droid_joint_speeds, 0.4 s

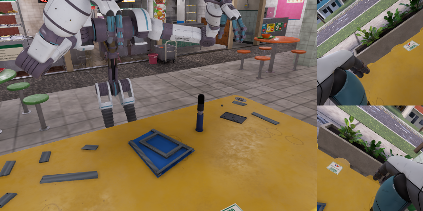R joints 92 33 -37 106 51 -114 44, 721 -164 1346, 0 0 -100, 100 0 0, 85, tips 21 -14 152, 22 130 153, 9 54 94. L joints 65 71 -13 113 72 -96 26, 611 476 1299, 0 0 -100, -100 0 0, 119, tips 21 14 152, 30 -130 154, 6 -130 154. Torso joints 520. Base. Camera 1529 -368 1458, -83 38 -42, 43 90 -3

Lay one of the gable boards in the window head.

[0.01, 0.05, -0.04, 0.02, 0.05, 0.05, 0.01, 0.39, 0.001, 0.017, 0.005, 0.000, -0.038, 0.006, 0.000, 0.000, 0.000, 0.01, 0.00, 0.00, 0.00, 0.00, -0.01, 0.00, 0.00, 0.000, 0.000, 0.000, 0.000, 0.000, 0.000, 0.000, 0.000, 0.000, -0.001, 0.000, 0.000, 0.000]
